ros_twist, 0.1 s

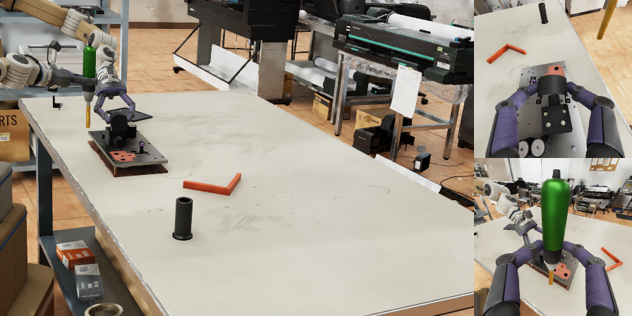R 450 -226 1029, 56 80 -22, 82 -57 0, 27, tips 0 -22 146, 0 21 146. L 511 -90 887, 33 -75 -58, -94 -34 -9, 41, tips 0 28 146, 0 -29 146. Base. Camera 833 -2004 1457, 2 94 -33, 100 1 8

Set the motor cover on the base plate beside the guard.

right_twist: {linear: {x: 0.000, y: 0.000, z: 0.000}, angular: {x: 0.00, y: 0.00, z: 0.00}}
right_gripper: {position: 0.012}
right_thumb: {thumb_x: 0.000, thumb_y: 0.000, thumb_z: 0.000}
right_index: {index_x: 0.000, index_y: 0.000, index_z: 0.000}
left_twist: {linear: {x: 0.011, y: -0.020, z: -0.057}, angular: {x: -0.15, y: 0.19, z: 0.20}}
left_gripper: {position: 0.026}
left_thumb: {thumb_x: 0.000, thumb_y: 0.000, thumb_z: 0.000}
left_index: {index_x: 0.000, index_y: 0.000, index_z: 0.000}
cmd_vel: {linear: {x: 0.000, y: 0.000}, angular: {z: 0.00}}
